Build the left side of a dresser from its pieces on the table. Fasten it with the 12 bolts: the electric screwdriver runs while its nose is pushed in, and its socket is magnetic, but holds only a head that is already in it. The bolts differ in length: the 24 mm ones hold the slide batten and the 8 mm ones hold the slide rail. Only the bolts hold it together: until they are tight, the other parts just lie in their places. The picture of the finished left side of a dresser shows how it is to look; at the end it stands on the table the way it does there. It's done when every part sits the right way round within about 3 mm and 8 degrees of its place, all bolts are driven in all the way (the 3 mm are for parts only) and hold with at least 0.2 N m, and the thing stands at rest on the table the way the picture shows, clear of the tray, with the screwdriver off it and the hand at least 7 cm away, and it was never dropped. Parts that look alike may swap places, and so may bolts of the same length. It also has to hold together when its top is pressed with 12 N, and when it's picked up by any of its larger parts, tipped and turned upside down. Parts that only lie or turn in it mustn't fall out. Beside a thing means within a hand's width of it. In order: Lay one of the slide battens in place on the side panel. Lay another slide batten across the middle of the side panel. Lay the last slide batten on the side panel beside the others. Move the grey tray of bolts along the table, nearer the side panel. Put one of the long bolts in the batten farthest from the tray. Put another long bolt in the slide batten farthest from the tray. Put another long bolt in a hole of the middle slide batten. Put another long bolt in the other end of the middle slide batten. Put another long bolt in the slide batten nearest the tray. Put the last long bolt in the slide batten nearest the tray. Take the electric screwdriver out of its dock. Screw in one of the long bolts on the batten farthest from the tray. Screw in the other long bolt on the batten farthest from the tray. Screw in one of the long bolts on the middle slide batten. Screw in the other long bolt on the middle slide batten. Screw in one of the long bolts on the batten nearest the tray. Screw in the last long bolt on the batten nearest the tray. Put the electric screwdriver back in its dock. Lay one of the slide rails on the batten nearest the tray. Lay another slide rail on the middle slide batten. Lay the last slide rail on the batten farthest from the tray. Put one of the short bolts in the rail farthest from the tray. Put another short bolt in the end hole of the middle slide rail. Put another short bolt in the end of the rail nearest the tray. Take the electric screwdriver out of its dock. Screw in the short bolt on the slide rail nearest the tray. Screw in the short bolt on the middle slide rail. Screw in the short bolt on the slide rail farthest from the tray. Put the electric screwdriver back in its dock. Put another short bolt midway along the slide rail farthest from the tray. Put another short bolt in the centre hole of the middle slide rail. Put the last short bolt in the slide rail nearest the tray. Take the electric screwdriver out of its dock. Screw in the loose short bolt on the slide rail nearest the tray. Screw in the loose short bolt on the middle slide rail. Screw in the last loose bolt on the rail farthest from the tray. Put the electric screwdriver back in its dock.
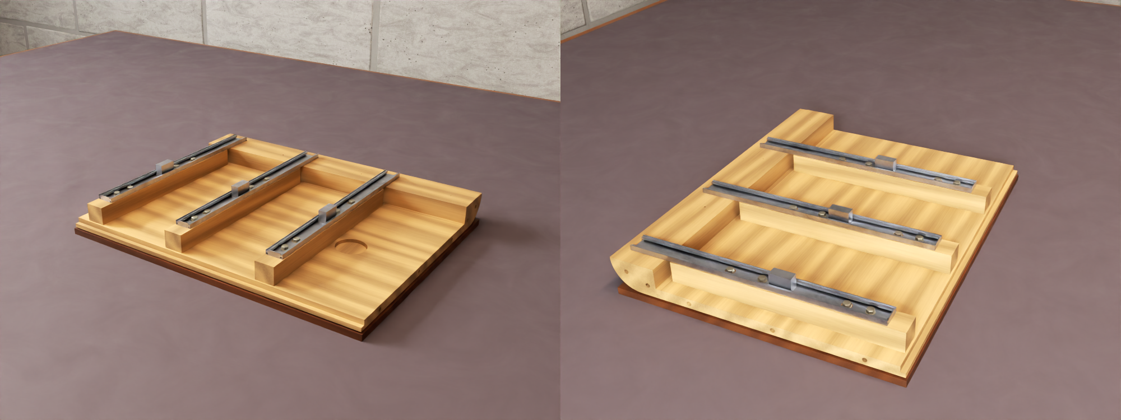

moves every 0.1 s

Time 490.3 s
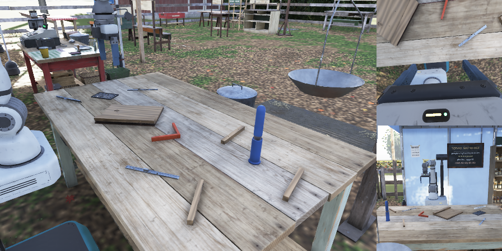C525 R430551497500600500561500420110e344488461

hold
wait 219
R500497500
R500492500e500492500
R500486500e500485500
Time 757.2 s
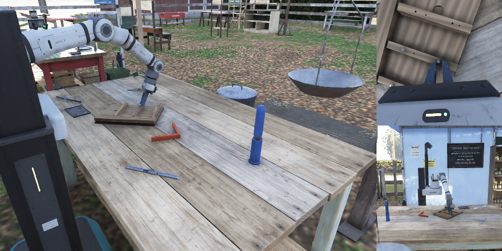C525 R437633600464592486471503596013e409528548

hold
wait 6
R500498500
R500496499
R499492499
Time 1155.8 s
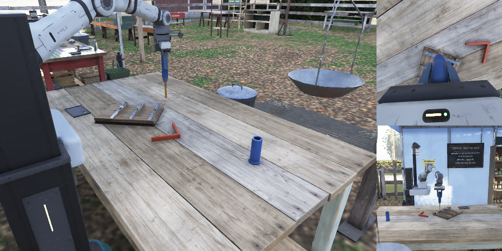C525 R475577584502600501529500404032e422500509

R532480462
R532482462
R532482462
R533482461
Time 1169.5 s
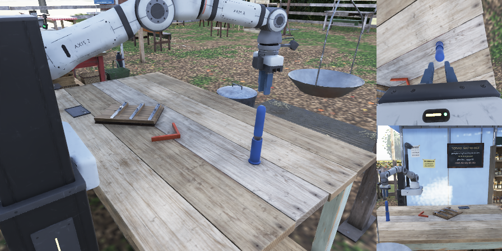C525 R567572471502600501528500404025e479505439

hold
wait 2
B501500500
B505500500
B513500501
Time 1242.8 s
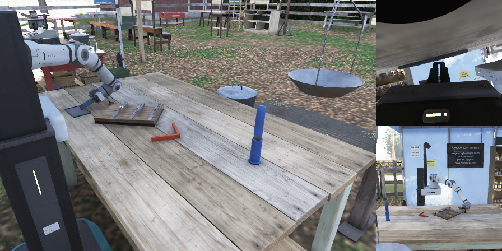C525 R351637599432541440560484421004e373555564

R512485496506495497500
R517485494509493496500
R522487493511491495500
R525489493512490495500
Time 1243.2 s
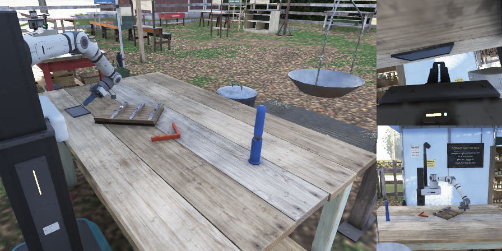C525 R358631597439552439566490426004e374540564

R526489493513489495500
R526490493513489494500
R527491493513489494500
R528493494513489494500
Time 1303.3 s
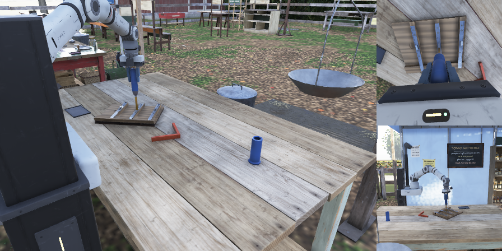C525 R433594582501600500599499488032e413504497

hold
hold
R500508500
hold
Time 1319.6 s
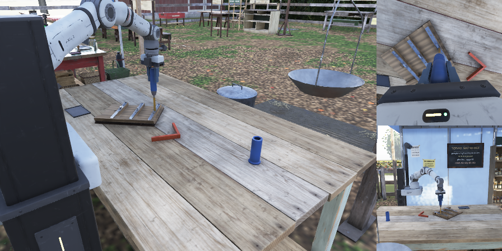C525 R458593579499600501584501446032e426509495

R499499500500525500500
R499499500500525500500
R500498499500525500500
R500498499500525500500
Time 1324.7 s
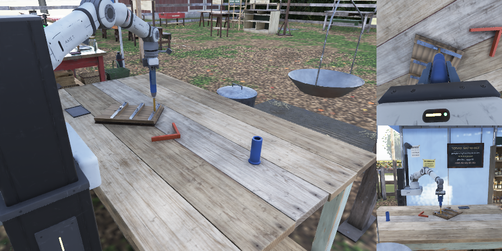C525 R457595579500600501529501404032e426509495

R500507500
R500505500
R500502500
R500499500
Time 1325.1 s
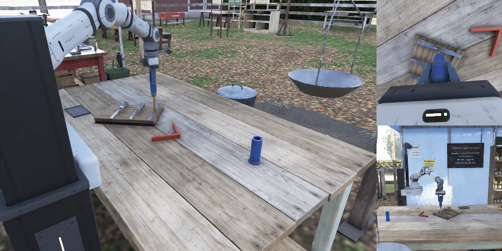C525 R457595579500600501529501404032e426509495

R500498500
hold
hold
hold
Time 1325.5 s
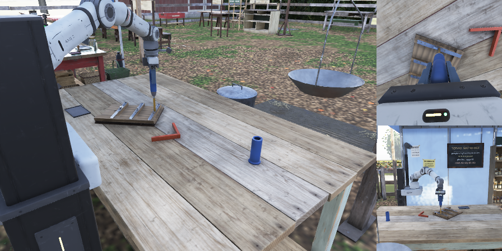C525 R457594579500600501529501404032e426509495

hold
hold
hold
hold
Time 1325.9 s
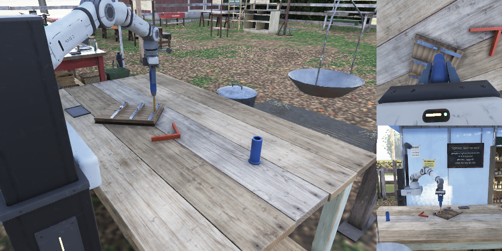C525 R457594579500600501529501404032e426508495

hold
hold
hold
hold
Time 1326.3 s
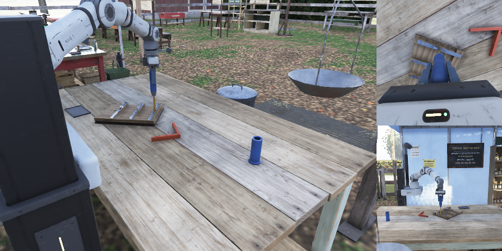C525 R457594579500600501529501404032e426508495

hold
hold
hold
hold
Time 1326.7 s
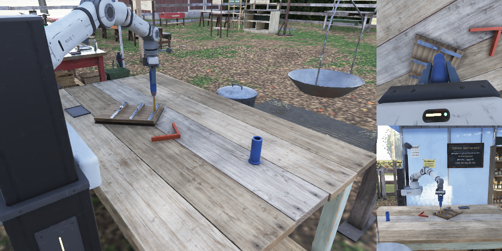C525 R457594579500600501529501404032e426508495

hold
hold
hold
hold
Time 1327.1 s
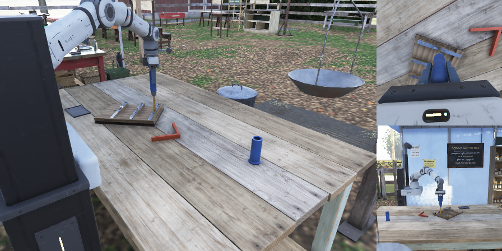C525 R457594579500600501529501404032e426508495

hold
hold
hold
hold
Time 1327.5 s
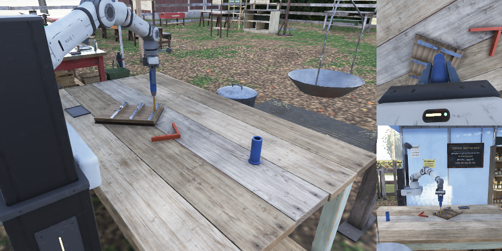C525 R457594579500600501529501404032e426508495

hold
hold
hold
hold
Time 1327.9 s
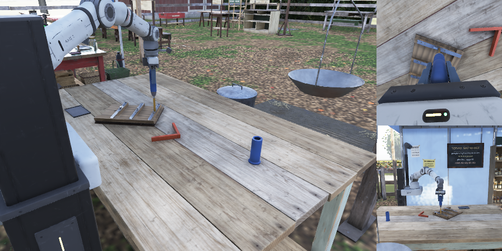C525 R457594579500600501529501404032e426508495

hold
hold
hold
hold
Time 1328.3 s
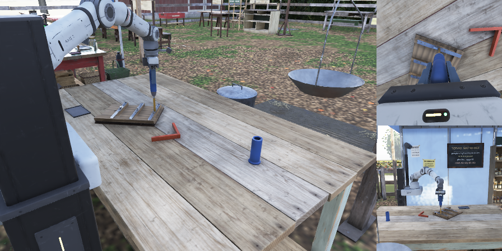C525 R457594579500600501529501404032e426508495

hold
hold
hold
hold
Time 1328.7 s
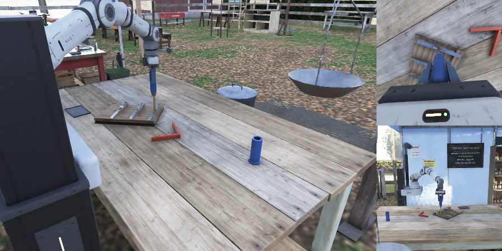C525 R457594579500600501529501404032e426508495

hold
hold
hold
R500495500
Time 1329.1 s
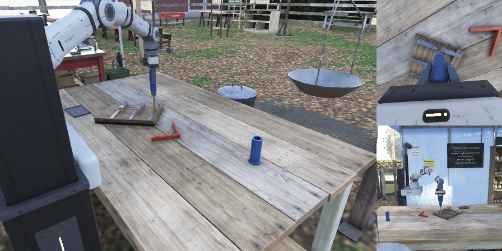C525 R457594579500600501529501404032e426508495

R501485500
R500477501
R500476500
R502482498
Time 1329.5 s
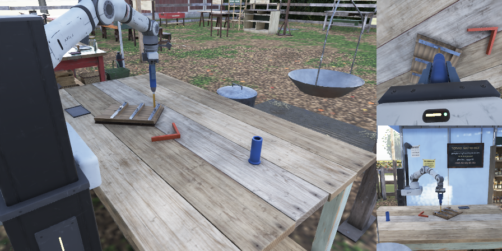C525 R458587579500600501529501404032e426506494

R506489494
R512492487
R520489481
R527485474
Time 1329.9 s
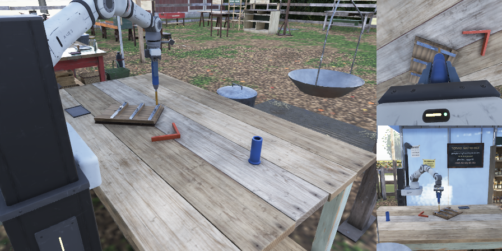C525 R463583574500600501529501404032e428500491

R532483469
R535483465
R536483464
R536483465
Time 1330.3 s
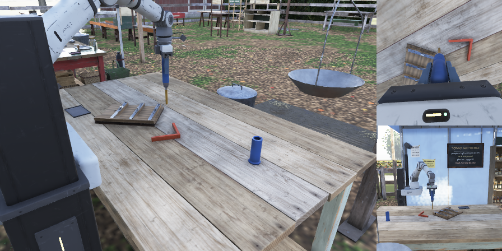C525 R477576560500600501529501404032e434490481

R536483465499500500500
R536484465
R536485465
R535487464
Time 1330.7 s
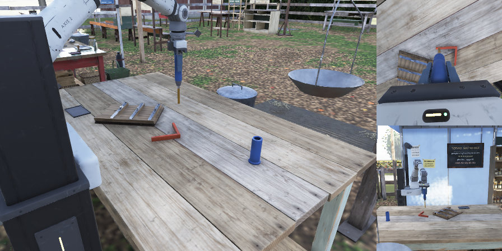C525 R493570545499600500529501404032e441484472

R535487463
R536489462
R537490463
R537492464
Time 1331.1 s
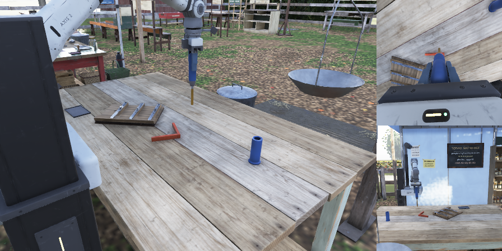C525 R509565528499600501529501404032e447481464

R536493465499500499500
R535494465
R535495465
R536498465
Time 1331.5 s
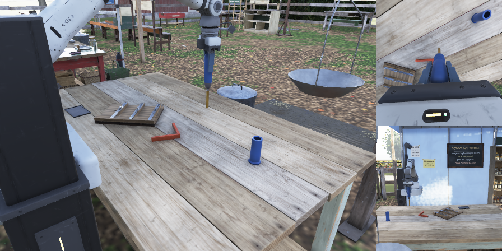C525 R524563513500600500529500404032e454482457

R537499464
R537500464
R536501465
R536503465
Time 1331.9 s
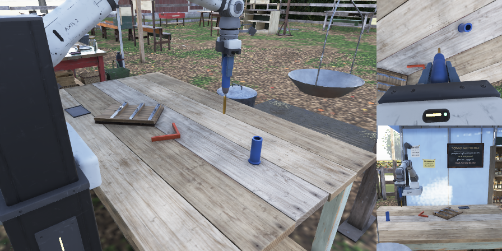C525 R540564498500600500529500404032e463486450

R537503463
R537504463
R536506463
R534507466499500500500
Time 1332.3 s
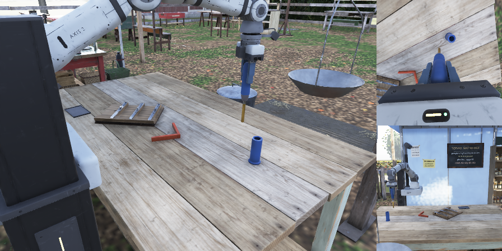C525 R554566484500600500529500404032e472495444

R531506470
R523505478
R514503486
R507500493
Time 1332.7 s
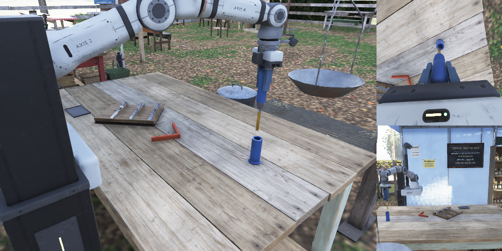C525 R566569472500600499529499404032e480506440

hold
hold
R499498500
hold
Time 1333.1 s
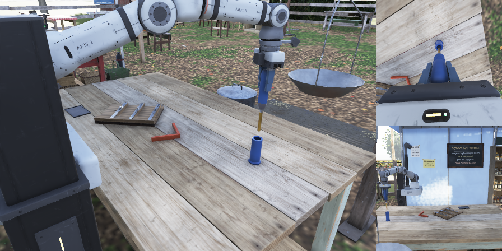C525 R567569471500600499529499404032e480507439

hold
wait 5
R500501500
R499505500
R499510500
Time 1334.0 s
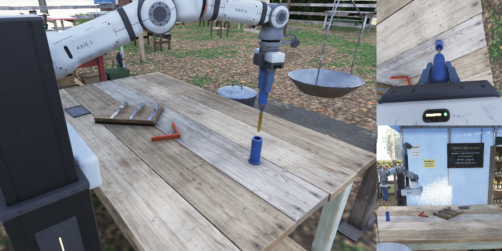C525 R567570471500600499529499404032e480506439

R499515500
R499521500
R500525500
R499528500
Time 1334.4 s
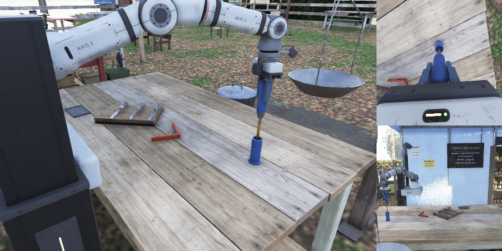C525 R567579471500600499529499404032e481508440

R499529499
R499529500
R500528500
R500526500
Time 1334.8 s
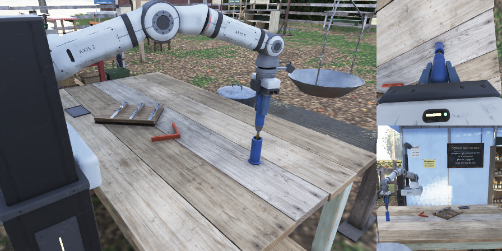C525 R567592471500600499529499404032e482512440

R500522500
R500515500
R499510500
R499505500
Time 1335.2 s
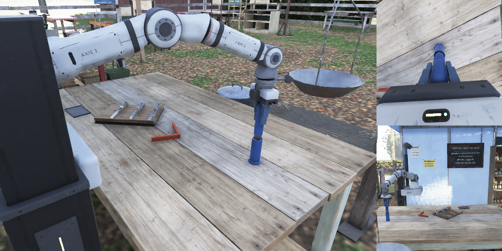C525 R567600471500600499529499404032e483516441

R500502500
R500500500
hold
hold
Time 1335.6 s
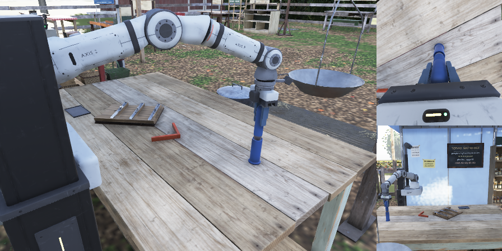C525 R567601471500600499529499404032e483516441

hold
hold
R500500500501500500520
hold
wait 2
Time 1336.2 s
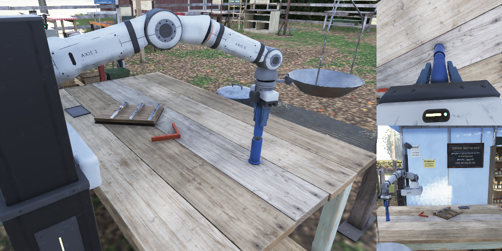C525 R567601471500600500529500404042e483516440

hold
hold
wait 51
R500497500
R500493501
